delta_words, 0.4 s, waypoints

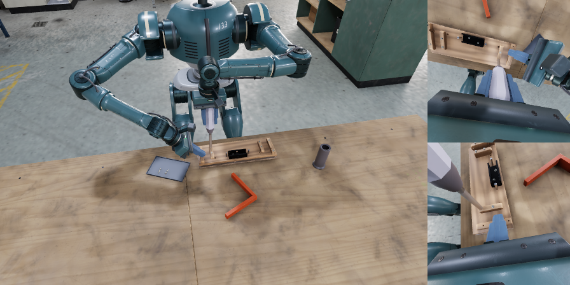R -62 765 716, 66 74 10, 16 -1 -99, 0. L -27 639 760, -1 100 -2, -99 -1 -15, 29. Base. Camera 819, -1 70 71, 100 2 0

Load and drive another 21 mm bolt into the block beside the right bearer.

R down 3 tipaway 0 open 1 L down 5 tipaway 0 close 29 B500500500
